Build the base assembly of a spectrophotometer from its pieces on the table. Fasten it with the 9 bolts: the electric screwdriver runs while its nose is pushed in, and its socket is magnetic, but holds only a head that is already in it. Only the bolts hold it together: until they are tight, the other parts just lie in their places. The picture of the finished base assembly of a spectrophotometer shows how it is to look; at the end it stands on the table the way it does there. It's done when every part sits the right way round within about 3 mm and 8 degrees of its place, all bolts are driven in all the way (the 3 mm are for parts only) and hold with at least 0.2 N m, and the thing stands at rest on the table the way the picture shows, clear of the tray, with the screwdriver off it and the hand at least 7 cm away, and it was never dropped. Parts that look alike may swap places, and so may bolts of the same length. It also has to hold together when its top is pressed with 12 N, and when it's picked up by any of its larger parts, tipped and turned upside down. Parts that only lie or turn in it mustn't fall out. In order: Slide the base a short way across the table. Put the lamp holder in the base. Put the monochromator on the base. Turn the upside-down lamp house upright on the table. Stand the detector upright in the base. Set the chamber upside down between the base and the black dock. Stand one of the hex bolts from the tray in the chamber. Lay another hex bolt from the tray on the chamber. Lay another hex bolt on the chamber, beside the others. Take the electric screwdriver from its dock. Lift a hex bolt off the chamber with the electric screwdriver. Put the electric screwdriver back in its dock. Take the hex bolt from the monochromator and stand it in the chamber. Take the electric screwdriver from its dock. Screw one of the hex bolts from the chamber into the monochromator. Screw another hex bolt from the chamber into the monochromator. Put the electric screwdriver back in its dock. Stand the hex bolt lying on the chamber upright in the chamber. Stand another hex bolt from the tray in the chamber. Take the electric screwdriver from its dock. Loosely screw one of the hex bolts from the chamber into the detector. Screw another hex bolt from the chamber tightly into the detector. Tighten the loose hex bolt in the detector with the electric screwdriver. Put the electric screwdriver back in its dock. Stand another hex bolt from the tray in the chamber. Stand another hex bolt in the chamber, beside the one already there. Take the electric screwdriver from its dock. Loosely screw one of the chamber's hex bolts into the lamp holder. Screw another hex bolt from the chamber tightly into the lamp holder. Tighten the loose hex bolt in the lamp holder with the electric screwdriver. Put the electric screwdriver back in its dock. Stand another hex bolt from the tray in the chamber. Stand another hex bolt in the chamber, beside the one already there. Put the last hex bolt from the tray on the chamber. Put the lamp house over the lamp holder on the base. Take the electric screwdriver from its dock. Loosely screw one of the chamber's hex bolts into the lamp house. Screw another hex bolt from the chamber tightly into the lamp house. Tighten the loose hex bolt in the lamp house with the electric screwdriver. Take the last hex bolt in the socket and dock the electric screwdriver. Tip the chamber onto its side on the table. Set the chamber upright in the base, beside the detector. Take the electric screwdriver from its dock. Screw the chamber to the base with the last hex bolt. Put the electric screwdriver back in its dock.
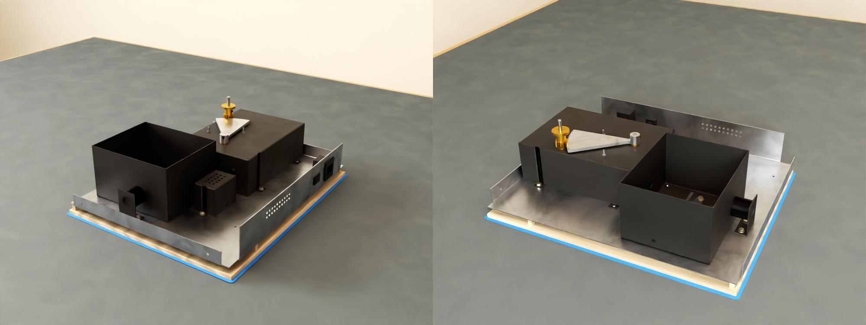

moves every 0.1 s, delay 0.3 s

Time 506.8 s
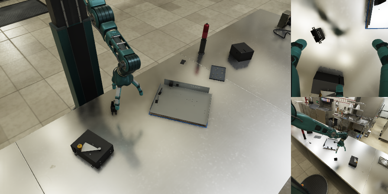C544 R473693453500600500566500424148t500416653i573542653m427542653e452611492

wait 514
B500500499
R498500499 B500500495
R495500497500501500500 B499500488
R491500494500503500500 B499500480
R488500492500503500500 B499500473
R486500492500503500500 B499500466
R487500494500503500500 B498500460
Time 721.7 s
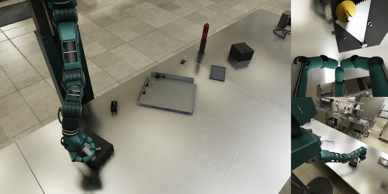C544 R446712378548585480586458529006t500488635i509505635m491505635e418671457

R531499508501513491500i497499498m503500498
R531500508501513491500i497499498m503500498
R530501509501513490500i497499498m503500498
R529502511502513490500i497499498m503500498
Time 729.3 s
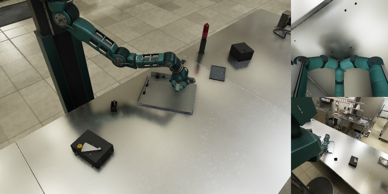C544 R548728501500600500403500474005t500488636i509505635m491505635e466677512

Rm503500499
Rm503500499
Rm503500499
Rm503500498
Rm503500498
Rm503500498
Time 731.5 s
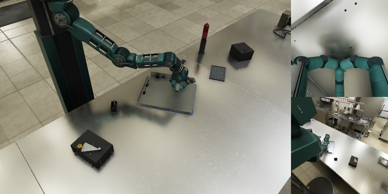C544 R548728501500600500403500474005t500488636i509505635m491505635e466677512

R503501500m503500499
R502502500m503500499
R501502500m503500499
Rm503500498
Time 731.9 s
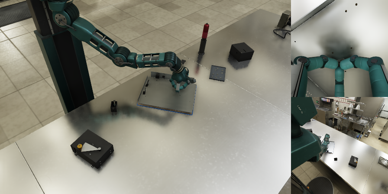C544 R548728501499600499404499474005t500488636i509505635m491505635e467675512

Rm503500498
Rm503500498
Rm503500498
Rm503500498
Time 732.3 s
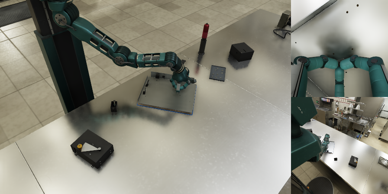C544 R549729501500600499404499474005t500488636i509505635m491505635e468675512

Rm503500498
Rm503500498
Rt500501499i499499499m501500499
Rt500499500i501500500m499500500
hold
R500501500t500498500i502501500m498501500
Rt500498500
Rt500499500
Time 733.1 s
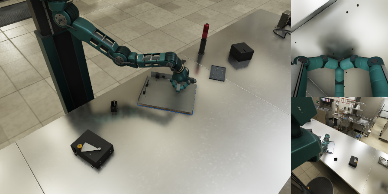C544 R549729501500600499403499474006t500487635i509505635m491505635e468675512

Rt500495501i505503501m494503501
Ri505503501
Ri505503501m495503501
hold
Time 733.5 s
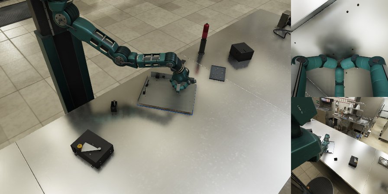C544 R549729501499600499404499474011t500485635i512507635m489507635e468675512

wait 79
R500499500
R500495500
R500490500
R500483500500501500500
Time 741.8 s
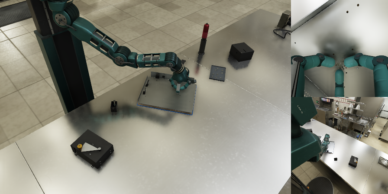C544 R549729501500600499403499474021t500481636i517510636m484509636e468675512

R500479500
R500479500
R500483500
R500490500
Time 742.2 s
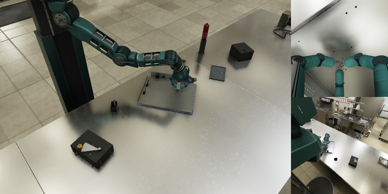C544 R549724501500600499403499475021t500481636i517510636m484509636e468674512

hold
hold
hold
hold
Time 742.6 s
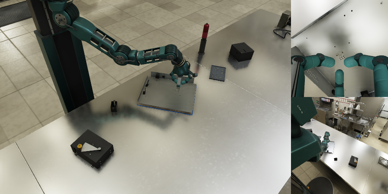C544 R549718501500600499403499475021t500481636i517510636m484509636e469673511

Rt500498502i501501502m498501502
Rt500488510i511506510m489506510
Rt500468517i530517518m470517518
Rt500449515i543525515m458524515
Rt500450506i541524507m459524507
Rt500467499i531518499m469518499
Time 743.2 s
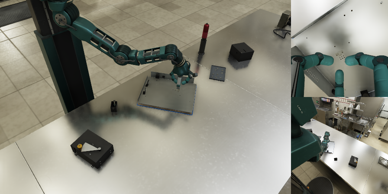C544 R549718501499600499403499475046t500468647i527516646m473516647e469673511

Rt500484497
Rt500494499
hold
Rt500499500
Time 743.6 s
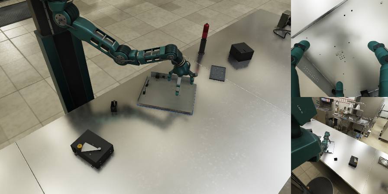C544 R549718501499600499403499475146t500418653i571541653m430541653e469673511

hold
hold
hold
hold
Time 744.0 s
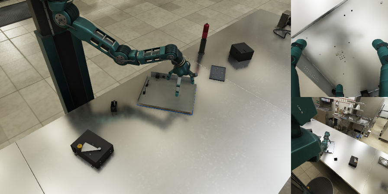C544 R549718501499600499403499475148t500416652i573542653m427542653e469673511

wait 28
R500499499500499500500
R500494493497497499500
R499487484494495499500
R499480474490493498500
R499474466487490498500
R499473461484488498500
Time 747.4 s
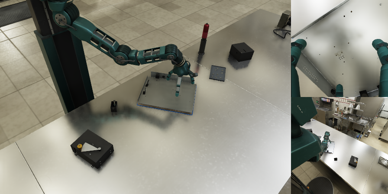C544 R549716499500600496404499472148t500416652i573542653m427542653e469673511

R499473457483486498500
R499475455482485499500
R499475454481485499500
R498476455480485499500
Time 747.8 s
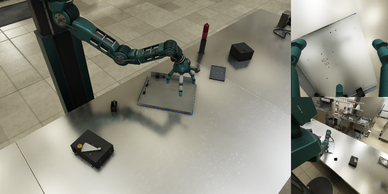C544 R548706483505597476410494458148t500416652i573542653m427542653e469671506

R497475455480484500500
R496474455479484501500
R497473456479483501500
R496473457478482502500
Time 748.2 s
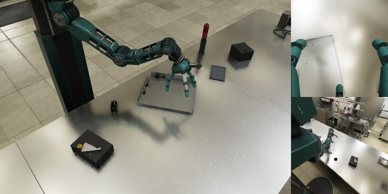C544 R547694463514587452421481441148t500416652i573542653m427542653e469669501

R495471457477481503500
R495471458476480505500
R494471459475480506500
R493472462474479507500
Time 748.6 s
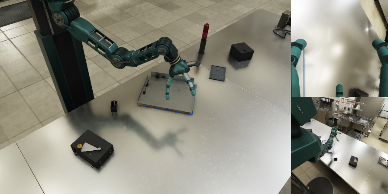C544 R545682443527569433439458433148t500416652i573542653m427542653e467668494

R492473465474478508500
R491476469475477510500
R491479473476477511500
R489483477476478512500
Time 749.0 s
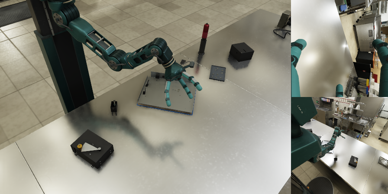C544 R542669426545545423466429439148t500416652i573542653m427542653e463667488

R487486480476478513500
R485491482477478514500
R484495484478478515500
R481500487479478517500
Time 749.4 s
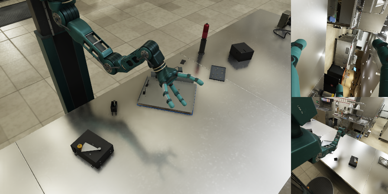C544 R538660415564528428498407462148t500416652i573542653m427542653e458668481

R479503489480477518500
R476508491481477518500
R474512492481478519500
R470516493482478520500
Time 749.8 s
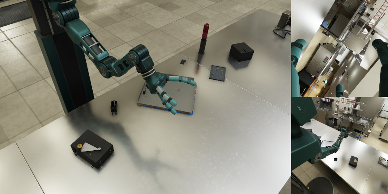C544 R531659409579525444528404497148t500416652i573542653m427542653e452669476

R467519494483478521500
R463523494485478522500
R461526494486478523500
R458527494487479523500
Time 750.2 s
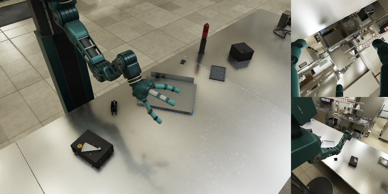C544 R518665407586538465549420535148t500416652i573542653m427542653e445672472

R457528495489480522500
R457527496490482522500
R457526496491483521500
R456526496493483521500
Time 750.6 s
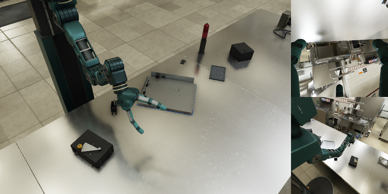C544 R501677405577561482556448565148t500416652i573542653m427542653e437675469

R456525496494484520500
R455524496495484520500
R454524497496485519500
R454524497496486519500
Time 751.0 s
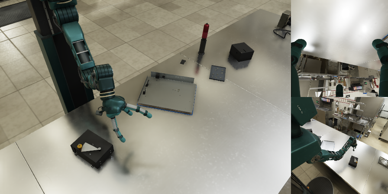C544 R481688404559581491549473583148t500416652i573542653m427542653e431679469

R455524497497486519500
R456524497498486519500
R456526497498487518500
R459527497499488517500
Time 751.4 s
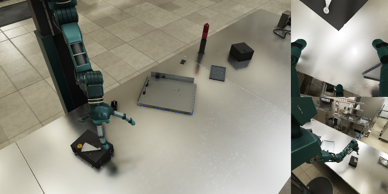C544 R461699403535594497534490594148t500416652i573542653m427542653e425683470

R463527498499489515500
R472523499499491511500
R480516499500494508500
R490508500500497505500
